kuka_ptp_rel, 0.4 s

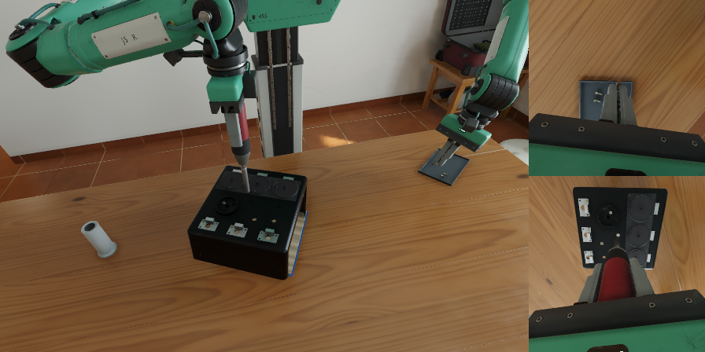R joints 64 45 -66 117 75 -102 -8, 504 -192 324, 0 -1 -100, -97 26 0, 36. L joints 37 71 -79 105 -100 46 -30, 410 362 63, 0 -33 -95, -87 -47 16, 2. Torso joints 785. Camera 963 -194 624, -74 7 -67, 16 98 -8

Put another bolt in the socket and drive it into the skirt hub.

R: PTP_REL {A1 5.94, A2 -10.10, A3 -5.52, A4 -5.63, A5 1.21, A6 0.56, A7 5.89}
R: GRIP(0.4)
L: PTP_REL {A1 -0.20, A2 -6.24, A3 3.49, A4 -1.55, A5 14.03, A6 -2.53, A7 -14.33}
L: GRIP(0.0)
SET_torso({t1 -3.3})
